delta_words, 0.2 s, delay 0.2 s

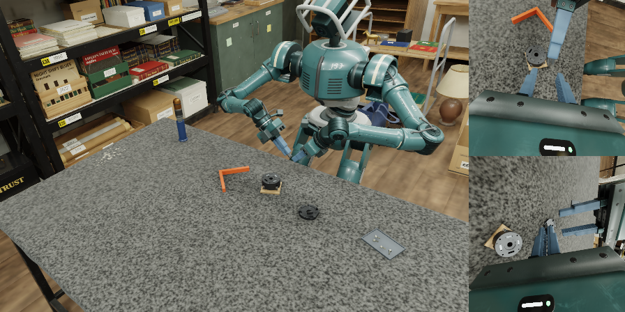R 145 741 1153, 56 70 -44, 54 -71 -45, 4. L 187 738 1113, -52 74 42, 63 0 78, 37. Base. Camera 1671, -4 54 84, 100 7 0

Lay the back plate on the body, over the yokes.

R left 27 away 10 tipaway 11 cw 15 tipright 1 close 4 L right 20 down 24 near 80 tipnear 15 tipright 19 open 24
